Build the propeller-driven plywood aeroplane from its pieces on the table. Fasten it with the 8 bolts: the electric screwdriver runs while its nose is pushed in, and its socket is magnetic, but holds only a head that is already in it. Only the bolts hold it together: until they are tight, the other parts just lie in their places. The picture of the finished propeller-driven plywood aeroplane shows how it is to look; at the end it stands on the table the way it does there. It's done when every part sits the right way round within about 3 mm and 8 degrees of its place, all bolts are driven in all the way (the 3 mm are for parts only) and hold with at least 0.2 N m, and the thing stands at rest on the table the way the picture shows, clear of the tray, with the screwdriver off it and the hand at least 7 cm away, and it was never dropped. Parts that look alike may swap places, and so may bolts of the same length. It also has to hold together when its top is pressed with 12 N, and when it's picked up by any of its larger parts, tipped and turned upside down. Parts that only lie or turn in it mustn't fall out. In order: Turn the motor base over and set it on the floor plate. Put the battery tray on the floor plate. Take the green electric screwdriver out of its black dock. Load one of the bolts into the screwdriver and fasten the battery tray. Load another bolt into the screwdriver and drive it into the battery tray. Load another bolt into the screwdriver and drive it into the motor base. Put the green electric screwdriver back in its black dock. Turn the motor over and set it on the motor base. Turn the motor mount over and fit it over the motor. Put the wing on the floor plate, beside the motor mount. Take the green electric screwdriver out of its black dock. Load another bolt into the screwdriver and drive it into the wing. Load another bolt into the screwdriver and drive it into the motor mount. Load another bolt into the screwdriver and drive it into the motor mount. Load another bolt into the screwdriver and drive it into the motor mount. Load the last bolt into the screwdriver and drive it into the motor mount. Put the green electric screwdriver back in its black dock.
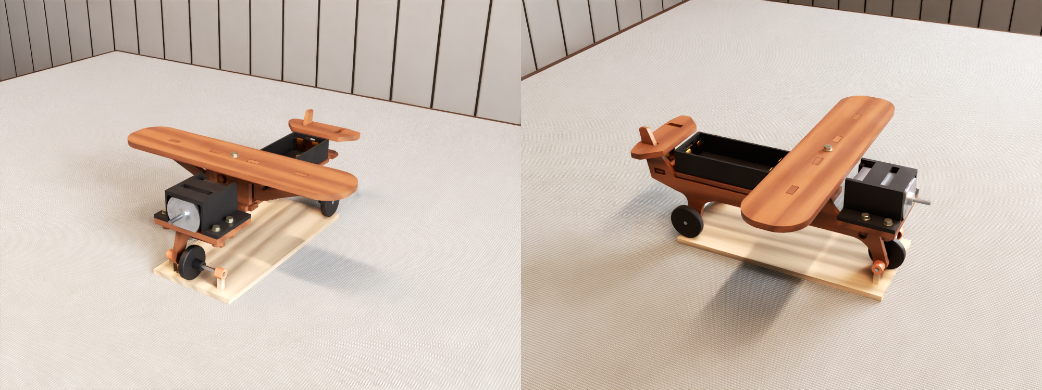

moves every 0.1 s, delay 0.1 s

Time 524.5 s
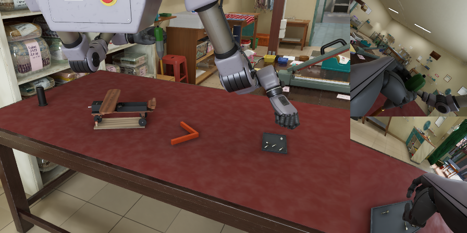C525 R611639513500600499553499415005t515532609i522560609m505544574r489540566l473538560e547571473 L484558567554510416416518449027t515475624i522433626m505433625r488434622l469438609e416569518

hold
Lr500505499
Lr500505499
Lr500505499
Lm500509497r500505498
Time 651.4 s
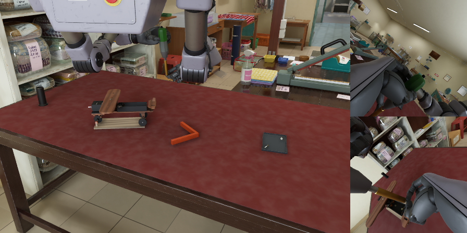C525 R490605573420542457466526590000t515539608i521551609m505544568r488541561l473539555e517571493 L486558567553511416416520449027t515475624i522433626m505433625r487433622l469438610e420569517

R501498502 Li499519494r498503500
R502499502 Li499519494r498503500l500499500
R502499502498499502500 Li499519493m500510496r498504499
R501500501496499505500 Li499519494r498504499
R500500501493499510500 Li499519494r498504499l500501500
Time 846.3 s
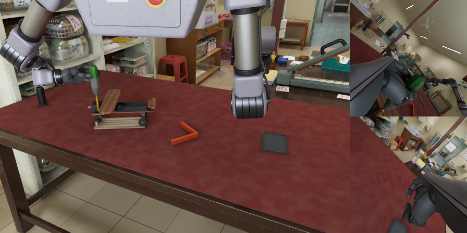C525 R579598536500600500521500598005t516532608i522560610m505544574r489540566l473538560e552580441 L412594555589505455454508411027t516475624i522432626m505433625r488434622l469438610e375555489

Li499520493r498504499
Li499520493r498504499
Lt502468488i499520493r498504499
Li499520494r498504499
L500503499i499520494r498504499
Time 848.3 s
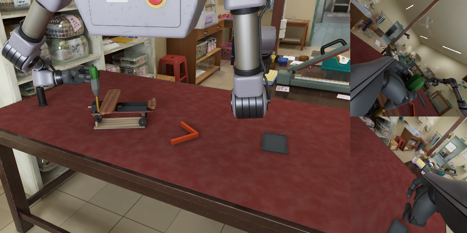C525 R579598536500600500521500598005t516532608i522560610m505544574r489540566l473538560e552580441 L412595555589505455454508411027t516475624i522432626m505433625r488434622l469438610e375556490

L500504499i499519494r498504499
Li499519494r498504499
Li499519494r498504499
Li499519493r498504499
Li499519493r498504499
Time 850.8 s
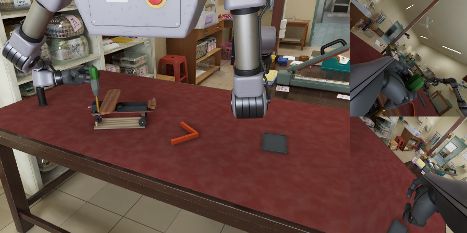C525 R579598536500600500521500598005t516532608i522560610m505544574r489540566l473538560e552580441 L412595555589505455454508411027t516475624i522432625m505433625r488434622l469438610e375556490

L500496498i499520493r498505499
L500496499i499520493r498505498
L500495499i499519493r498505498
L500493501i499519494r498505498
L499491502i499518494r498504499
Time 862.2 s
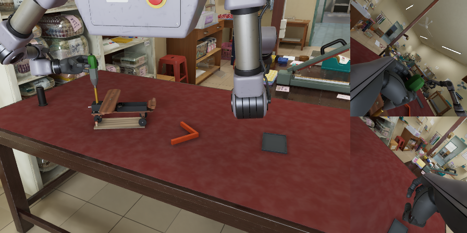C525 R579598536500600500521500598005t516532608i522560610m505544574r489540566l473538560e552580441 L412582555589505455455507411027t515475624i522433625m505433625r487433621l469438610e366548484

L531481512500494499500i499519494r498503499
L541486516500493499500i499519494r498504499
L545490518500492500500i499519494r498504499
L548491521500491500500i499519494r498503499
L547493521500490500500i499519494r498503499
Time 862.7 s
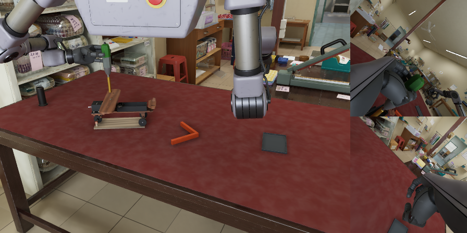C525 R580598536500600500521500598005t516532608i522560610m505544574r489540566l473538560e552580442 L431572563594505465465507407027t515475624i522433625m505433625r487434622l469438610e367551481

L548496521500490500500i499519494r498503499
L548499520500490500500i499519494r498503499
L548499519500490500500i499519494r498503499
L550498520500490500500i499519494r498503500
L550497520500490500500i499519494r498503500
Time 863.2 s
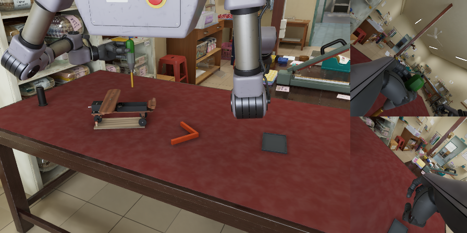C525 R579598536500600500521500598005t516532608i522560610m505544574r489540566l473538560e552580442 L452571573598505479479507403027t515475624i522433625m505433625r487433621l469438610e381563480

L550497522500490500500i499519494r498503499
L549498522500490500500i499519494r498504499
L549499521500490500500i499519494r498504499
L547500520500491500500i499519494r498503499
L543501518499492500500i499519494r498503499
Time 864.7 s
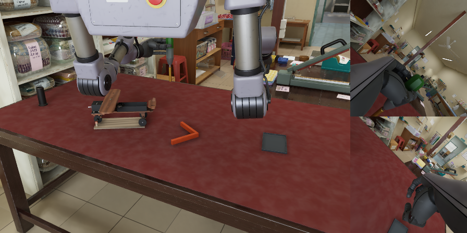C525 R579598536500600500521500598005t516532608i522560610m505544574r489540566l473538560e552580442 L492571591600504505505506400027t515475624i522433625m505433625r487434622l469438610e433578483

Li499519494r498503499 B515511522
Li499519494r498503500 B524517534
Li499519494r498503500 B532523546
Li499519494r498503499 B538528555
Li499519494r498504499 B544533565
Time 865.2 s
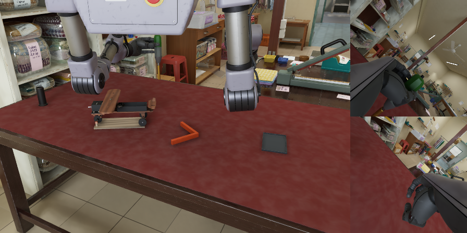C525 R566598554500600500512500599005t516532608i522560610m505544574r489540566l473538560e547580457 L475571601599504514514506401027t515475624i522433625m505433625r487433622l469438610e426578488

Li499519494r498504499 B548537572
Li499519494r498503499 B552540578
Li499519494r498503499 B555542581
Li499519494r498503499 B556543583
Li499519494r498503499 B556544584
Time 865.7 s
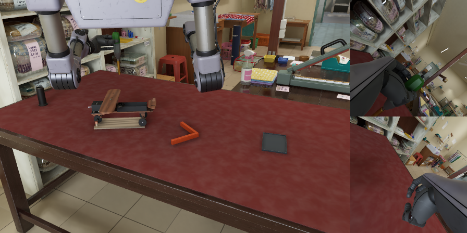C525 R514598603500600500484500599005t516532608i522560610m505544574r489540566l473538560e519580510 L413571622591504541541506409027t515475624i522433625m505433625r487433622l469438610e395578501

Li499519494r498503499 B555543583
Li499519494r498503499 B552540577
Lt505468488i499519494r498503500 B549538573
Li499519494r498503500 B544534565
Li499519494r498503499 B538529556
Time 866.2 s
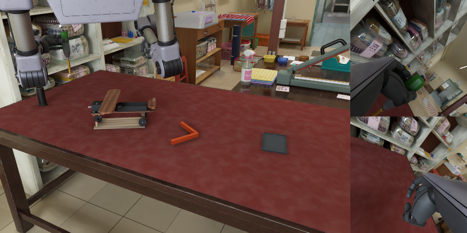C525 R457598633500600500459500591005t516532608i522560610m505544574r489540566l473538560e490580540 L354570626578504563563507422027t515475624i522433625m505433625r487433622l469438610e371578504

Li499519494r498504499 B531523546
Li499519494r498503499 B524517536
Li499519494r498503499 B516511524
Li499519494r498503499 B508505512
Li499519494r498503500
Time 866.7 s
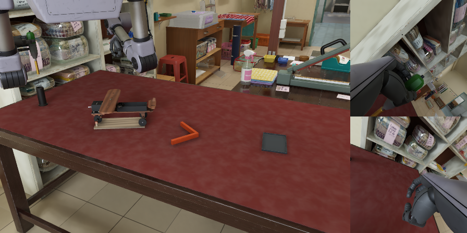C525 R418598644500600500445500584005t516532608i522560610m505544574r489540566l473538560e466580558 L318570620567504574574507433027t515475624i522433625m505433625r487434621l469438610e353578503

Li499519494r498502500
Li499519494r498503499
Li499519494r498504499
Li499519494r498503499
Li499519494r498503500
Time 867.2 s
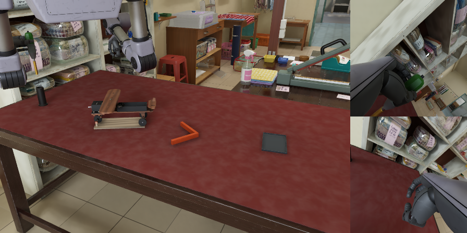C525 R419598644500600500445500584005t516532608i522560610m505544574r489540566l473538560e467580557 L318571620567504574574506433027t516475624i522433625m505433625r488434622l469438610e354578503

Li499519494r498503499
Li499519494r498503499
Li499519494r498503499
Li499519494r498503500
Li499519494r498503500
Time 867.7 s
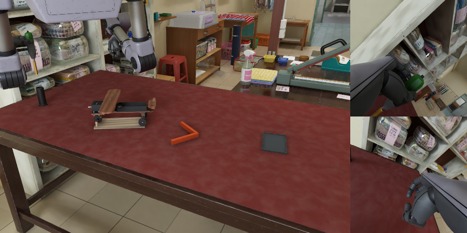C525 R419598644500600500445500584005t516532608i522560610m505544574r489540566l473538560e466580558 L318571620567504574574506433027t516475624i522433625m505433625r487434622l469438610e354578503

Li499519494r498503499
Li499519494r498504499
Li499519494r498504499
Li499519494r498503499
Li499519494r498503499
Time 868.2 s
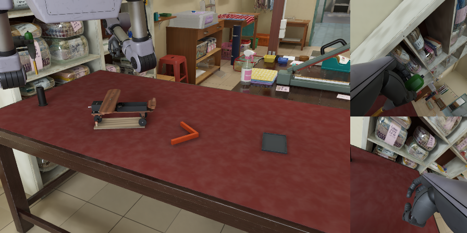C525 R419598644500600500445500584005t516532608i522560610m505544574r489540566l473538560e466580558 L318571620567504574574506433027t516475624i522433625m505433625r488434622l469438610e354578503

Li499519494r498503499
L500501501i499519494r498503499
L498509502i499519494r498503500
L497518503i499519494r498503500
L497526503i499519494r498503499
L497528503i499519494r498504499
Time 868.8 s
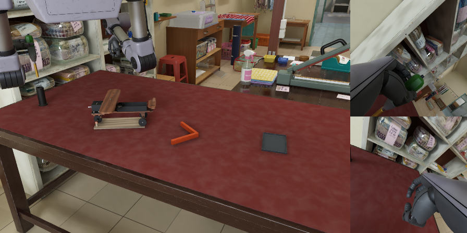C525 R419598644500600500445500584005t516532608i522560610m505544574r489540566l473538560e466580558 L318576621567504574574506433027t516475624i522433625m505433625r488434622l469438610e353578503

L498526502i499519494r498504499
L499520501i499519494r498503499
L500511500i499519494r498503499
Li499519494r498503499
Li499519494r498503499
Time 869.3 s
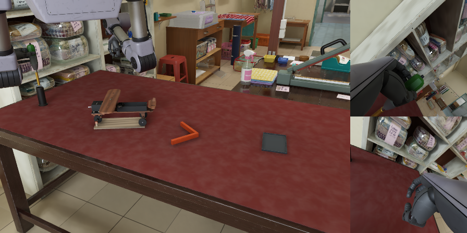C525 R419598644500600500445500584005t516532608i522560610m505544574r489540566l473538560e466580558 L317586622567504574574507433027t516475624i522433625m505433625r488434622l469438610e350578503

Li499519494r498503499
Li499519494r498503500
Li499519494r498502500
Li499519494r498503499
Li499519494r498504499
Li499519494r498503499
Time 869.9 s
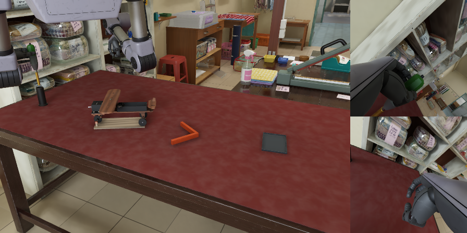C525 R419598644500600500445500584005t516532608i522560610m505544574r489540566l473538560e466580558 L317586622567504574574506433027t516475624i522433625m505433625r488434622l469438610e350578503

Li499519494r498503499
Li499519494r498503499
Li499519494r498503500
Li499519494r498502500
Li499519494r498503499
Li499519494r498504499
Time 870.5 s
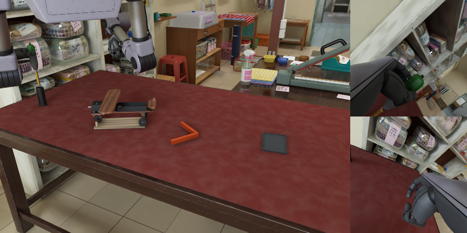C525 R419598644500600500445500584005t516532608i522560610m505544574r489540566l473538560e466580558 L317586622567504574574506433027t516475624i522433625m505433625r487434622l469438610e350578503

L500502500i499519494r498503499
L499509500501500501500t504467488i499519494r498503499
L499517500i499519494r498503499
L500525500501500501500i499519494r498503500
L501530501i499519494r498503500
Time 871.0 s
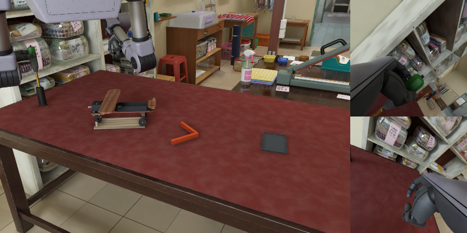C525 R419598644500600500445500584005t516532608i522560610m505544574r489540566l473538560e466580558 L317591622567504574574508433027t515475624i522433625m505433625r487434622l469438610e348577503

L500535501i499519494r498503499
L499533501i499519494r498504499
L499529500i499519494r498504499
L500521500i499518494r498503499
L500511500i499518494r498504499
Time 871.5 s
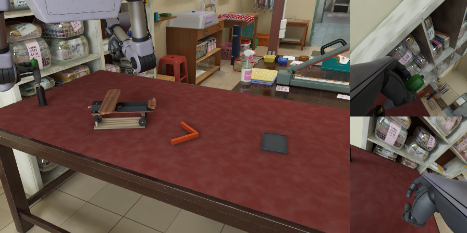C525 R419598644500600500445500584005t516532608i522560610m505544574r489540566l473538560e466580558 L318607622567504574574508433027t515475624i522433625m505433625r487434622l469438610e343575508

Li499519494r498503499
Li499519494r498503499
Li499519494r498503499
Li499518494r498503499
Li499518494r498503499
Li499519494r498503500
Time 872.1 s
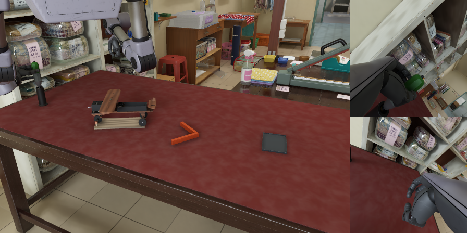C525 R419598644500600500445500584005t516532608i522560610m505544574r489540566l473538560e466580558 L317608622567504574574508433027t515475624i522433625m505433625r487433621l469438610e342575508

Li499519494r498503500
Li499519494r498503499
Li499518494r498504499
Li499518494r498504499
Li499519494r498503499
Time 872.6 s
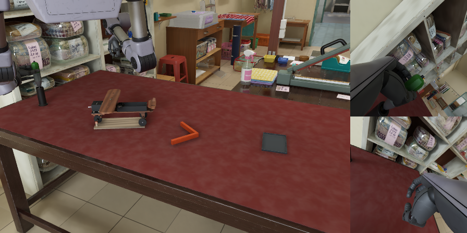C525 R419598644500600500445500584005t516532608i522560610m505544574r489540566l473538560e466580558 L318608622567504574574508433027t515475624i522433625m505433625r487433622l469438610e343575508

L499501500499500500500i499519494r498503499
L499503500498500499500i499519494r498503499
L500504500i499518494r498503499
L500503500i499518494r498503500
L500503500i499519494r498503500
L499504500i499519494r498503499
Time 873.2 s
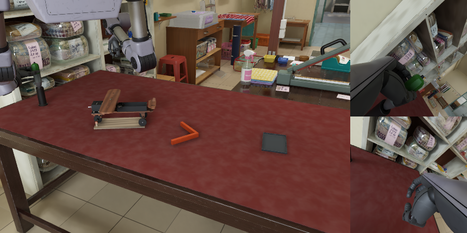C525 R419598644500600500445500584005t516532608i522560610m505544574r489540566l473538560e466580558 L318610622567505574574506433027t515475624i522433625m505433625r487433622l469438610e342575509

L499505500i499519494r498504499
L500504500i499518494r498504499
L500503500i499518494r498503499
L500503500i499519494r498503499
L499503500i499519494r498503499
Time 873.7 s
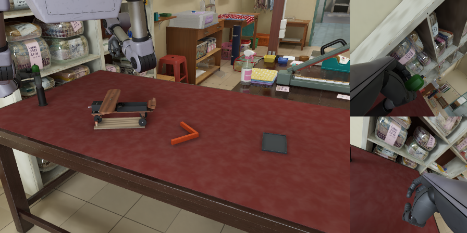C525 R419598644500600500445500584005t516532608i522560610m505544574r489540566l473538560e466580558 L318612622567505574574506433027t515475624i522433625m505433625r487433622l469438610e341574510

L499503500t505467488i499519494r498503499
L500499500i499519494r498503500
Li499519494r498502500
Li499519494r498503500
Li499519494r498504499
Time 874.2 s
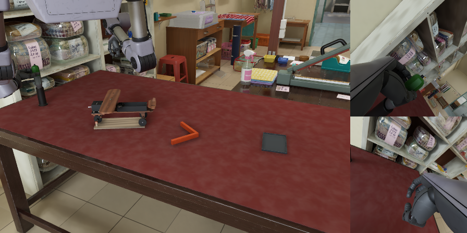C525 R419598644500600500445500584005t516532608i522560610m505544574r489540566l473538560e466580558 L317613622567505574574507433027t516475624i522433626m505433625r487433622l469438610e341574510

Lt505468488i499519494r498504499
Li499519494r498504499
Li499519494r498504499
Li499519494r498504499
Li499519494r498504499
Li499519494r498504499
Li499519494r498504499
Li499519494r498504499
Li499519494r498504499
Li499519494r498504499
Li499519494r498504499
Li499519494r498504499
Li499519494r498504499
Li499519494r498504499
Lt504468488i499519494r498504499
Li499519494r498504499
Li499519494r498504499
Li499519494r498504499
Li499519494r498504499
Li499519494r498504499
Li499519494r498504499
Li499519494r498504499
Li499519494r498504499
Li499519494r498504499
Li499519494r498504499
Li499519494r498504499
Li499519494r498504499
Li499519494r498504499
Li499519494r498504499
Li499519494r498504499
Li499519494r498504499
Li499519494r498504499
Li499519494r498504499
Li499519494r498504499
Li499519494r498504499
Li499519494r498504499
Li499519494r498504499
Li499519494r498504499
Li499519494r498504499
Li499519494r498504499
Li499519494r498504499
Li499519494r498504499
L500500500t504472490i500516495m500508497r499503499
Lt502488497i500507498m500504499r499501500
Lt500501500i500499500m500499500r500499500
Ll500499500
Li500499500m500499500r500499500
Lt500500499m500499500r500499500l500498500
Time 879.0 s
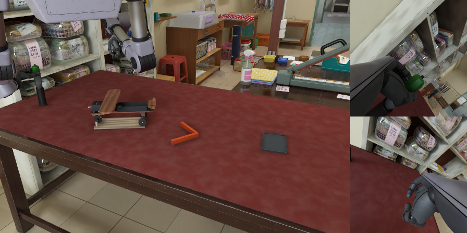C525 R419598644500600500445500584005t516532608i522560610m505544574r489540566l473538560e466580558 L317612622567505574574507433032t515477624i522431626m505431625r487432622l469437610e341574510

Lt500501500i500498500m500498500r500497500l499497500
Lt500506500i501494500m500495500r499494500l499493500
Lt500508500i501492500m500492500r499492500l498488500
Lt500508500i501491500m500490500r499490500l497485500
Lt500508500i501491500m500489500r499490500l497486500
Lt500509500i501490500m500489500r499490500l498488500
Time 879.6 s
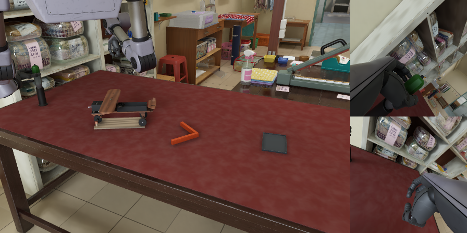C525 R419598644500600500445500584005t516532608i522560610m505544574r489540566l473538560e466580558 L317612622567505574574506433050t515486624i523421626m505421625r486421622l465422610e341574510

Li501494500m500493500
Lm500497500
hold
hold
Rt500499500i500501500 L499500500
Rt500496500i501505500 L496500496
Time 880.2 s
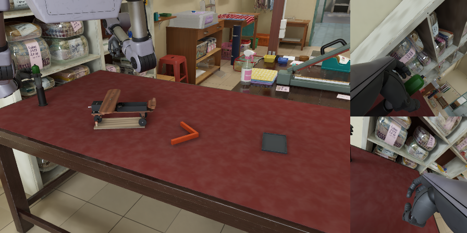C525 R419598644500600500445500584005t516532608i522560610m505544574r489540566l473538560e466580558 L317613622567505574574506433066t515494624i524413626m505412625r486413622l463412609e341574510

Rt500492501i501508500 L491500490
Rt500490501i501510500 L484500482
Rt500489500i501510500 L479499477i500499500r500499500
Rt500489502i501510502 L478493476t500504500i500496500m500496500r500495500l499497499
Rt500489506i501511507 L481486478t500507500i501493500m500493500r499493500l499494498
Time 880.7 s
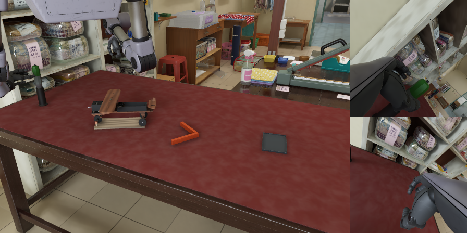C525 R419598644500600500445500584024t516520609i523573610m505544574r489540566l473538560e466580558 L310612614567505574574506433067t515494624i524413626m505412625r486412622l463412609e338574505

Rt500489510i501511510 L486484483
Rt500489512i501511512 L490487488
Rt500490509i501510509 L493492493
Rt500493504
Rt500497501i500502501
